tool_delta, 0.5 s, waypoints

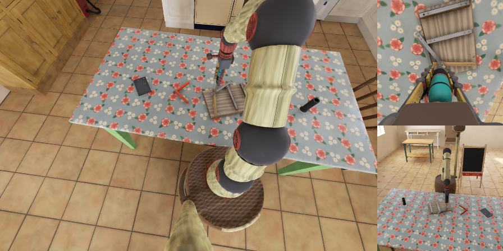R 184 700 619, 0 100 0, 4 0 -100, 34. Base. Camera 1623, 0 91 40, 100 0 0

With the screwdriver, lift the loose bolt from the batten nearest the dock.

R499501503499500500466 B500500500
